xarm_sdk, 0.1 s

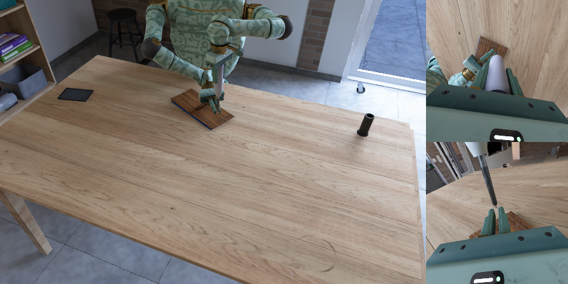R 541 126 63, 89 40 -21, 41 -91 0, 9. L 561 135 245, -1 0 -100, 88 -47 0, 36. Base. Camera 1688 298 948, -72 -12 -68, -17 99 1
right.set_servo_cartesian([541.5, 126.1, 63.1, -179.6, -78.1, 23.7])
right.set_gripper_position(66)
left.set_servo_cartesian([560.9, 134.9, 244.7, -179.8, 0.2, 61.8])
left.set_gripper_position(278)
base.move(0.0, 0.0, 0.0)

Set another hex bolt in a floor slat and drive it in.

right.set_servo_cartesian([530.6, 116.1, 58.7, -179.5, -72.6, 23.7])
right.set_gripper_position(72)
left.set_servo_cartesian([560.5, 134.7, 246.3, -179.8, 0.2, 61.8])
left.set_gripper_position(201)
base.move(0.0, -0.1, 0.0)
